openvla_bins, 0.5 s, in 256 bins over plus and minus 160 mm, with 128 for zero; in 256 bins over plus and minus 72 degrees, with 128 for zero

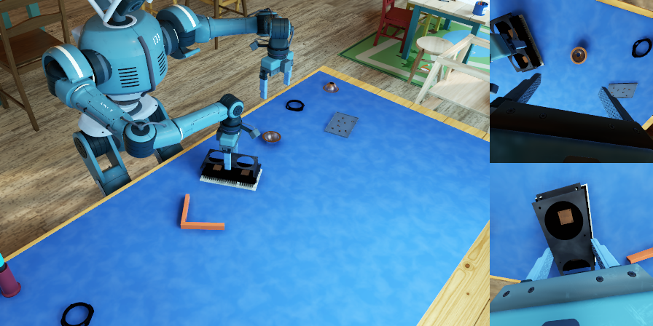R -46 -15 1524, -2 76 65, -24 62 -74, 71. L 102 -251 1524, -1 76 65, 68 -47 57, 110. Base. Camera 1056, 2 -76 -65

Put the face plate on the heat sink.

129 134 132 128 128 128 142 128 128 128 128 128 128 255 128 128 128
